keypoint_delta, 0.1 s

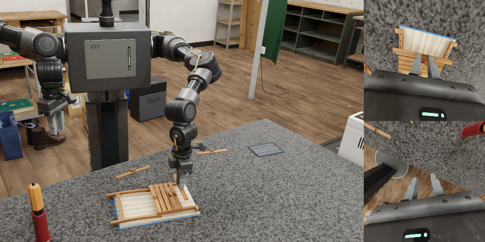R -401 557 1024, -1 100 0, -28 0 -96, 32. L 32 748 1001, 0 100 0, 29 0 -96, 17. Base. Camera 829, 2 44 90, 100 -5 0

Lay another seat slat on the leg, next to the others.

L500512500495500516505500484 B500500500
